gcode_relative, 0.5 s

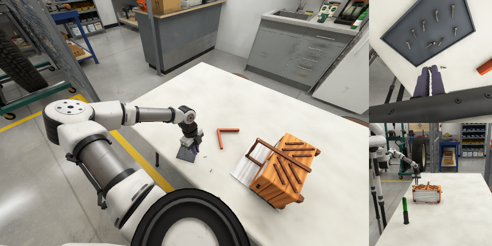R 602 -16 51, -18 -25 -95, 81 -59 0, 6. Base. Head 5 49. Camera 247 7 670, 65 6 -76, 9 -100 0

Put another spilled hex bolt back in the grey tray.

G91 G1 X10.3 Y31.7 Z-20.4 A0.2 B0.2 C4.2 S5.8
